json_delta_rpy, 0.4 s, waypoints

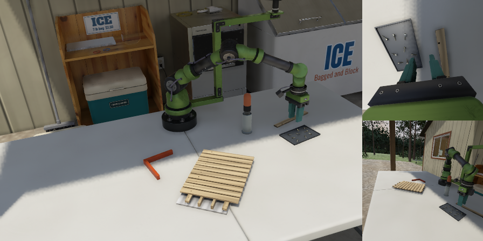R 257 469 819, 0 -1 -100, -98 -19 0, 35. Camera 1477 -346 1622, -85 20 -49, 27 96 -8

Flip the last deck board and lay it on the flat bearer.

{"arm": {"position": {"x": -75.7, "y": 32.5, "z": -14.4}, "rotation": {"roll": 0.2, "pitch": -0.3, "yaw": 6.4}}}
